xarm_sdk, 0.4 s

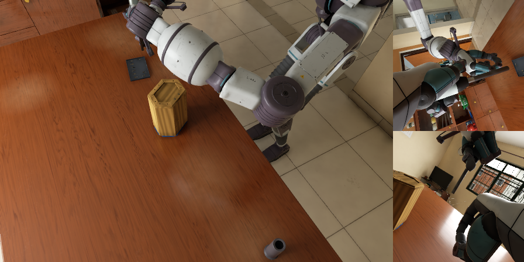R 700 -255 187, 40 26 -88, 78 40 48, 0, tips 24 50 133, 28 66 134, 9 56 79. L 775 -215 375, 53 -74 -41, 83 56 6, 0, tips 83 -119 97, 31 -46 94, 7 -40 77. Base. Camera 962 710 1008, -26 -49 -83, -89 46 1
right.set_servo_cartesian([699.6, -254.9, 186.9, 151.3, -2.3, 118.6])
right.set_gripper_position(0)
right.move_thumb(24.3, 50.2, 132.8)
right.move_index(28.2, 65.7, 134.4)
right.move_middle(8.7, 55.9, 78.8)
left.set_servo_cartesian([775.3, -215.2, 375.1, 171.9, 65.2, 116.6])
left.set_gripper_position(0)
left.move_thumb(82.9, -118.6, 97.2)
left.move_index(30.9, -45.7, 93.8)
left.move_middle(7.2, -39.9, 76.8)
base.move(0.0, 0.0, 0.0)

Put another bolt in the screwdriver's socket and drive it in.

right.set_servo_cartesian([699.0, -244.5, 199.4, 145.5, 9.1, 130.6])
right.move_thumb(24.7, 53.6, 131.1)
right.move_index(28.8, 62.0, 132.5)
right.move_middle(8.7, 55.9, 78.7)
left.set_servo_cartesian([775.1, -214.9, 375.7, 172.0, 64.9, 116.7])
left.move_thumb(82.7, -118.0, 98.3)
left.move_index(31.0, -47.2, 86.5)
left.move_middle(7.3, -45.2, 69.7)
base.move(-0.1, 0.1, 0.0)
